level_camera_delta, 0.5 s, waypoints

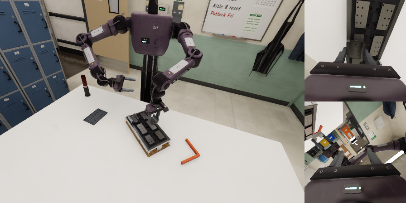R -92 505 827, 100 0 -8, 7 -51 86, 74. L 62 636 645, -2 100 0, -84 -2 -54, 52. Base. Camera 753, 5 61 79, 100 -9 0

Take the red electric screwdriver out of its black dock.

R501500500500500500500 L502520499500499498490 B500500500
